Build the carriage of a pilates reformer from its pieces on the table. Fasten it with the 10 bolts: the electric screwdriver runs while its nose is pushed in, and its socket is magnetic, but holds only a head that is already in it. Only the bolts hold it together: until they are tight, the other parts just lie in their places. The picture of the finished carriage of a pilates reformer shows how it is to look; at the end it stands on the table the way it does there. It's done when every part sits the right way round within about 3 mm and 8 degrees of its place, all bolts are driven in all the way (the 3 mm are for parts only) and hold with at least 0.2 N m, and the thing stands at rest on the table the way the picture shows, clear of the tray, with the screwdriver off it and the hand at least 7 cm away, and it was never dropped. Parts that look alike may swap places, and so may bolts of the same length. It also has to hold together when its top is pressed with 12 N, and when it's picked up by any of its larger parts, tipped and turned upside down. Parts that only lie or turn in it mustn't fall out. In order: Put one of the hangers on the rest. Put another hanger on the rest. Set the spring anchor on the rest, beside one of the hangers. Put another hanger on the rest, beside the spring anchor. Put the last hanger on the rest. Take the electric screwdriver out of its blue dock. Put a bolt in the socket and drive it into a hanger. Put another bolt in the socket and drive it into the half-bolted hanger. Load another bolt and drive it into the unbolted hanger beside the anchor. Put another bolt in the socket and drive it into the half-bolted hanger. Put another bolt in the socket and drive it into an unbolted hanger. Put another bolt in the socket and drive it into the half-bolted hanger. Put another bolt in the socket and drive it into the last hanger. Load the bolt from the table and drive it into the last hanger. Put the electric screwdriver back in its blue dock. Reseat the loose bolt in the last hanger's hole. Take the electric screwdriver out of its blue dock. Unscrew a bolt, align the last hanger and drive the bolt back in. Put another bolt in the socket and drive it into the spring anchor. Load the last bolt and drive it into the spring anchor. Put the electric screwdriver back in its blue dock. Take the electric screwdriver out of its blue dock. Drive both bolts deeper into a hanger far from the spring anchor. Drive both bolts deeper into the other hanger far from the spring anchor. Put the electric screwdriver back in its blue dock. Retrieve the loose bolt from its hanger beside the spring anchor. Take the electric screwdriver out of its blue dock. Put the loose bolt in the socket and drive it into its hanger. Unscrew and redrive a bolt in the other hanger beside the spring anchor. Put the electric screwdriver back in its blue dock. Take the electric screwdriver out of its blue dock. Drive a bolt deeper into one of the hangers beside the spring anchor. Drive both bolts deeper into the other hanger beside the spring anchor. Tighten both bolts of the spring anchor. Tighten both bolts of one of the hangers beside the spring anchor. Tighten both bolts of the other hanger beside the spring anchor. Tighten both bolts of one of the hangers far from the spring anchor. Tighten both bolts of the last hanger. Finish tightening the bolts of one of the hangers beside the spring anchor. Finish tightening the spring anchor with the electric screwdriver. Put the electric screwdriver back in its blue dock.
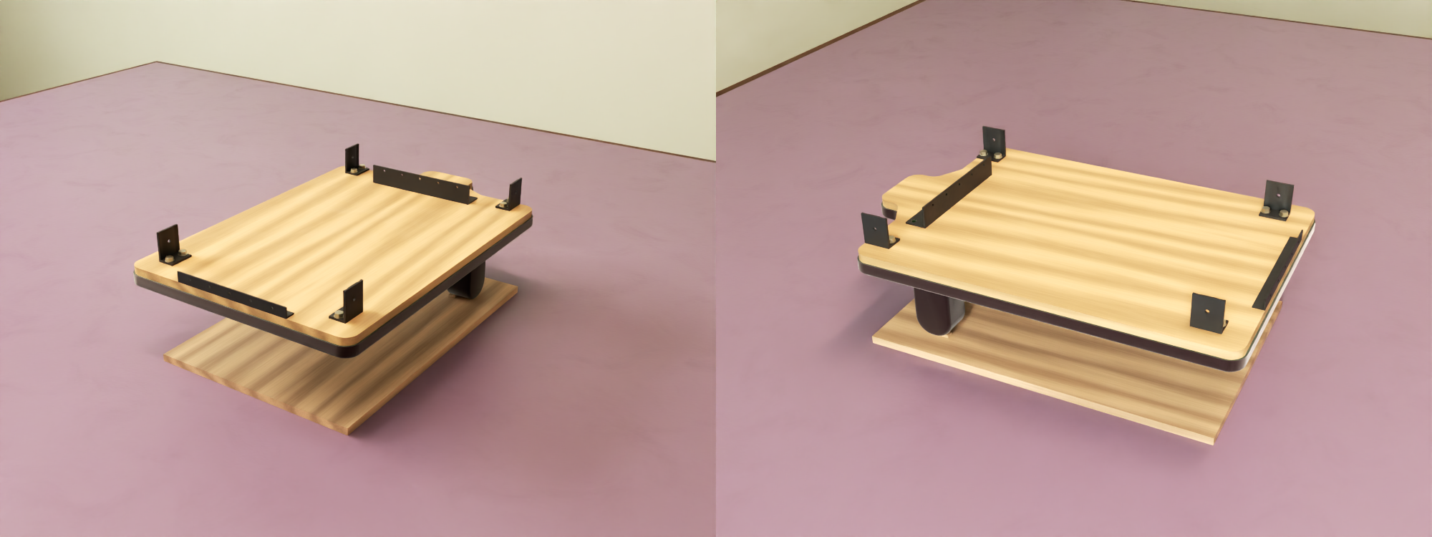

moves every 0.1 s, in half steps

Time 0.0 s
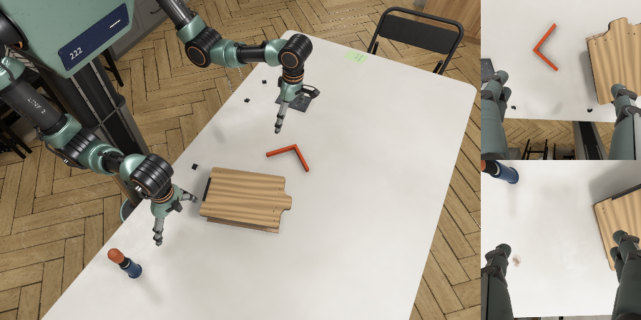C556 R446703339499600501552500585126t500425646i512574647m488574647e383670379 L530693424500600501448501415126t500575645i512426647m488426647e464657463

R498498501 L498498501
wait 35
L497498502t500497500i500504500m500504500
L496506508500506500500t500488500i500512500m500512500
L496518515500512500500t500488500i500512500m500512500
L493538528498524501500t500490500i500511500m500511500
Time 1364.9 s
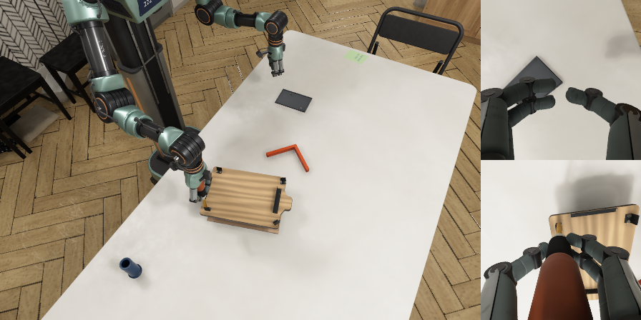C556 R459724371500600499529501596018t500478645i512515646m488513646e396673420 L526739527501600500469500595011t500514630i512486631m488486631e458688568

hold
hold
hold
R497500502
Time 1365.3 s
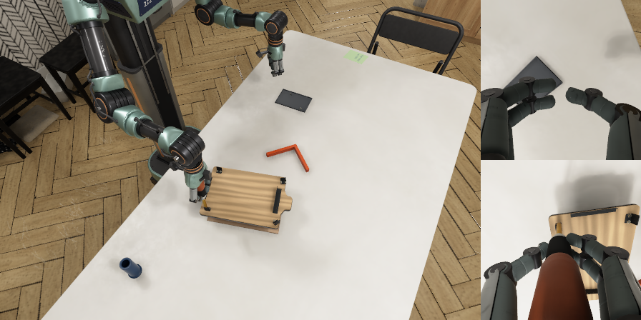C556 R459723371500600499529501596018t500478645i512515646m488513646e396673420 L526739527501600500469500595011t500514630i512486631m488486631e458688568

R497504502
R498508504
R498512504
hold
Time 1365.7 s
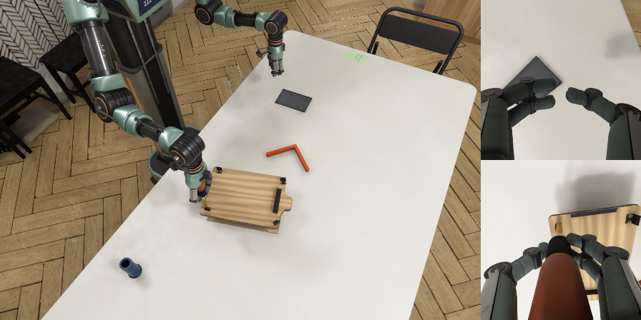C556 R459724371500600499529501596018t500478645i512515646m488513646e396673421 L526739527501600500469500595011t500514630i512486631m488486631e458688568

R498510501
hold
hold
R497508502
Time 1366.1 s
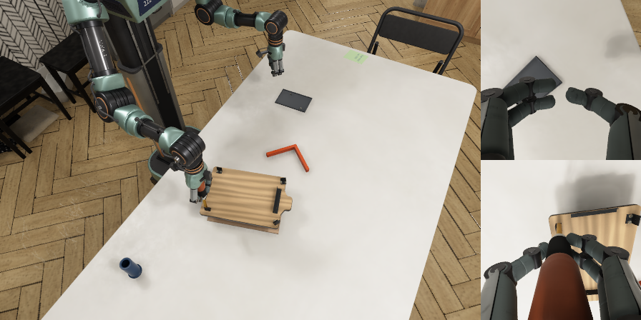C556 R459725371500600499529501596018t500478645i512515646m488513646e396673421 L526739527501600500469501595011t500514630i512486631m488486631e458688568

hold
hold
R497508500
R497504500
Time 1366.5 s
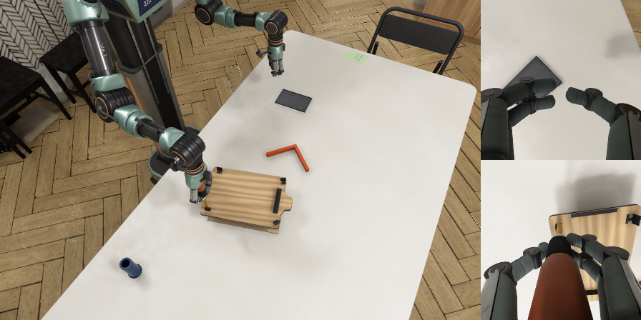C556 R459725371500600499529501596018t500478645i512515646m488513646e396673421 L526739527501600500469501595011t500514630i512486631m488486631e458688568

R497498502
R497494502
R498492501
hold
